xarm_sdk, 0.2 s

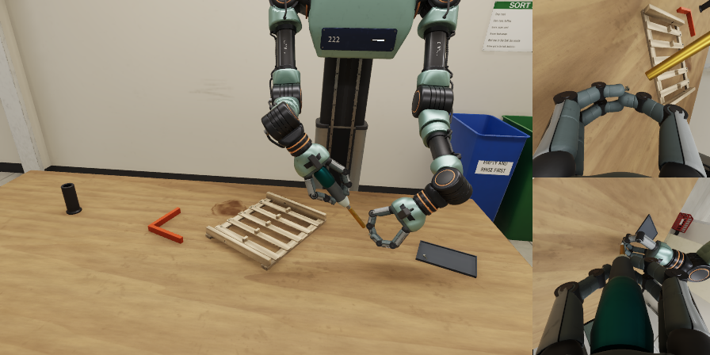R 533 -53 202, 1 64 -77, -37 72 59, 21, tips 0 -20 145, 12 19 146, -12 18 146. L 527 48 76, 0 -71 -71, -65 -54 54, 0, tips 0 5 128, 12 -4 130, -12 -4 130. Base. Camera 1306 -138 605, -90 -11 -43, -13 99 1
right.set_servo_cartesian([533.4, -53.3, 202.0, 142.7, 13.8, -163.2])
right.set_gripper_position(143)
right.move_thumb(0.0, -19.6, 145.0)
right.move_index(11.5, 19.5, 146.1)
right.move_middle(-11.5, 18.0, 145.6)
left.set_servo_cartesian([526.9, 48.5, 75.8, 142.7, -27.4, -30.9])
left.set_gripper_position(0)
left.move_thumb(0.0, 5.2, 128.5)
left.move_index(11.5, -4.2, 129.6)
left.move_middle(-11.5, -3.7, 129.8)
base.move(0.0, 0.0, 0.0)

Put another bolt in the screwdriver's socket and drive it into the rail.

right.set_servo_cartesian([534.6, -44.5, 194.3, 144.6, 17.8, -158.4])
right.set_gripper_position(46)
right.move_thumb(0.0, 2.4, 134.9)
right.move_index(11.5, 2.9, 139.6)
right.move_middle(-11.5, 3.1, 140.0)
left.set_servo_cartesian([527.0, 47.0, 78.3, 142.7, -27.3, -31.0])
left.move_thumb(0.0, 4.4, 127.6)
left.move_index(11.5, -3.5, 129.1)
left.move_middle(-11.5, -2.3, 129.0)
base.move(0.0, -0.1, 0.0)
